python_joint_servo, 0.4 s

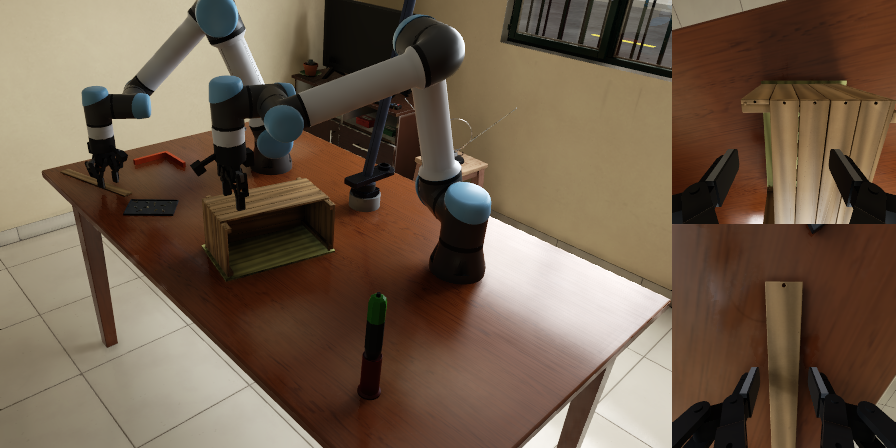R joints -32 23 113 136 90 41, 587 -590 795, 0 0 -100, 95 30 0, 48. L joints 26 15 94 107 90 14, 520 49 966, -3 1 -100, -21 -98 0, 84. Camera 1223 1163 1638, -60 -63 -49, -74 67 4
right.servo_j([-0.555, 0.395, 1.974, 2.373, 1.575, 0.710])
right.gripper.move(0.048)
left.servo_j([0.447, 0.261, 1.634, 1.870, 1.563, 0.237])
left.gripper.move(0.084)

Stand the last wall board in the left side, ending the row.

right.servo_j([-0.555, 0.413, 1.981, 2.397, 1.575, 0.709])
right.gripper.move(0.051)
